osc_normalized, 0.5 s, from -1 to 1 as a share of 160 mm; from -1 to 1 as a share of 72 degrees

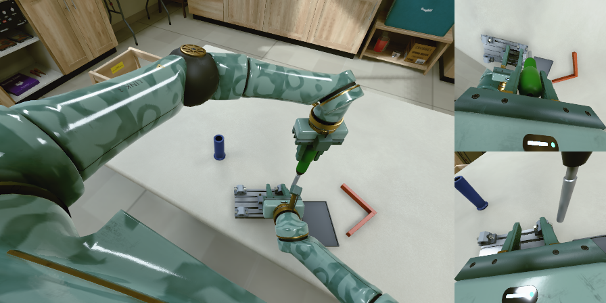R 488 78 61, 77 44 -46, 50 -86 1, 39. L 523 32 230, 0 0 -100, 50 -86 0, 36. Base. Camera 98 38 718, 53 31 -79, 50 -87 0

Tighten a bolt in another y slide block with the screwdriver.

[0.000, 0.000, 0.000, 0.000, 0.000, 0.000, 0.29, 0.000, 0.000, 0.000, 0.000, 0.000, 0.000, 0.53, 0.000, 0.000, 0.000]
